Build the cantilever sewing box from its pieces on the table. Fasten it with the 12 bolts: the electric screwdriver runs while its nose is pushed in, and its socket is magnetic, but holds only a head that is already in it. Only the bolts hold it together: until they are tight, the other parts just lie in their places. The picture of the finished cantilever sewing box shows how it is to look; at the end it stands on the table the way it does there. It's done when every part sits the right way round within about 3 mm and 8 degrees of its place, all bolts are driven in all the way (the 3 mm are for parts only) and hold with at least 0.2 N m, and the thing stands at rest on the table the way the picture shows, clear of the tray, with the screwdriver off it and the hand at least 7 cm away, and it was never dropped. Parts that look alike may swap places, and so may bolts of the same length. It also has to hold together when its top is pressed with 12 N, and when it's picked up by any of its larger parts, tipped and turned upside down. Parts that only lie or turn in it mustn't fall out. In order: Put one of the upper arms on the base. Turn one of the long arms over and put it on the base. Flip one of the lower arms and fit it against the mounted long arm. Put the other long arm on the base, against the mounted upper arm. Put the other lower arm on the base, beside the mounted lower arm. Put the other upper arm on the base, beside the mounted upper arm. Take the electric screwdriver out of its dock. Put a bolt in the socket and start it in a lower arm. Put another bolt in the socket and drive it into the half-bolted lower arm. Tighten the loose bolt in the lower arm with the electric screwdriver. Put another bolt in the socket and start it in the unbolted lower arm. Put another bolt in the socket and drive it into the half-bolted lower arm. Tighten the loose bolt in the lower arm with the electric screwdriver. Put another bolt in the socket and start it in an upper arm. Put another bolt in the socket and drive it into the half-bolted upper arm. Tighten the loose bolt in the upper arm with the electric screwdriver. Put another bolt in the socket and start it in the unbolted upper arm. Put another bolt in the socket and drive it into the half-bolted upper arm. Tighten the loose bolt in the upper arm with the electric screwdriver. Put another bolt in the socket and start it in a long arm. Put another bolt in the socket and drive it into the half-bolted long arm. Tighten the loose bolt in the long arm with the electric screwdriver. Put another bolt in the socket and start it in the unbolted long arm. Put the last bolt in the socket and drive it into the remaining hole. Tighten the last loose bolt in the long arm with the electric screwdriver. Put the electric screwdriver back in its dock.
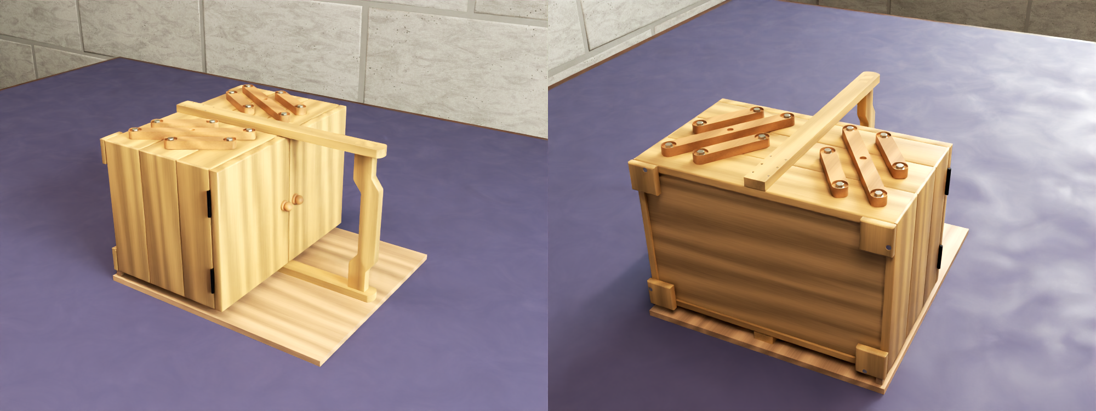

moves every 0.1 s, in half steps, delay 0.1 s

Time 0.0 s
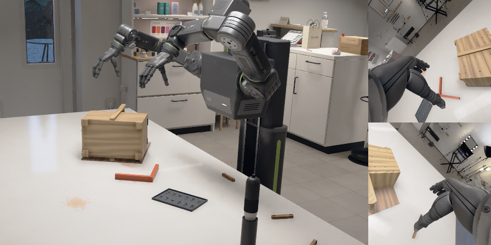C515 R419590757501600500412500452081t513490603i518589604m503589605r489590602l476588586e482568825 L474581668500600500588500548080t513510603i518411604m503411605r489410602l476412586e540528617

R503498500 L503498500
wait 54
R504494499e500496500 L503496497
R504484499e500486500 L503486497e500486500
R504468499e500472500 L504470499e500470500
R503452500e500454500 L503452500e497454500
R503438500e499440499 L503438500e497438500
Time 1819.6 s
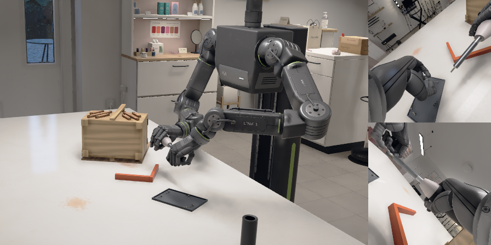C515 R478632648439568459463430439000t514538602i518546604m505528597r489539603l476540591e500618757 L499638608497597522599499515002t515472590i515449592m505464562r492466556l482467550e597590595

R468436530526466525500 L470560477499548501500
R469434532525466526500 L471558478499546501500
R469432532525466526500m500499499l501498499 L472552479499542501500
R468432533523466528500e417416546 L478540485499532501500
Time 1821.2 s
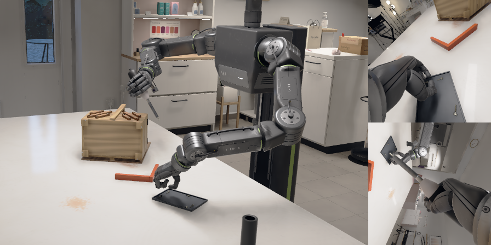C515 R453590670438549439558476422000t514538602i518546604m505528597r489539603l476540591e467557788 L491653602505597522597500475002t515472590i515449592m505464562r492466556l482467550e582596598

R415474573506466533500
R413478574503466533500l501499500e515428522
R413480577503466533500
R413484577501466533500l500499500
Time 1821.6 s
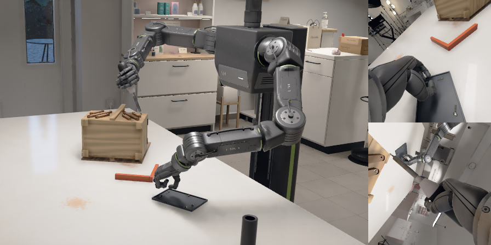C515 R439585680443538427576491435000t514538602i517547604m505528597r489539603l477539591e470544793 L491653602505597522597500475002t515472590i515449592m505464562r492466556l482467550e582596598

R413486577499466534500
R416486574496468534500
R419490571495470532500
R430494560494474528500
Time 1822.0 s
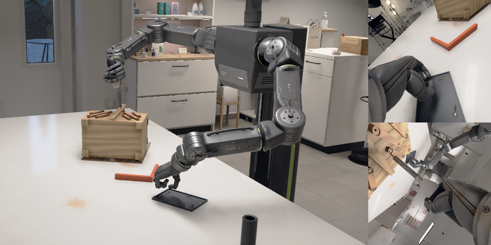C515 R426582692452526417587505451000t514538602i517547604m505528597r489539603l476539591e470544794 L490653602505598522597500475002t515472590i515449592m505464562r492466556l482467550e582596598

R444500548495478521500
R461502531497486514500e485504476
R478506518498492510500
R491506508
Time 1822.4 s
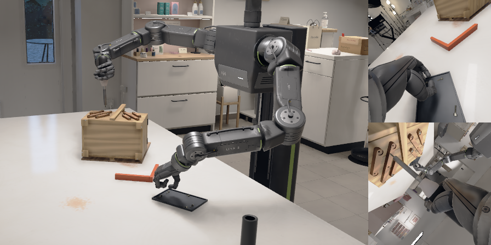C515 R417582699459518410591514462000t514538602i517547604m505528597r489539603l476539591e468545791 L490653602506598521597500475002t515472590i515449592m505464562r492466556l482467550e582596598

hold
hold
hold
hold
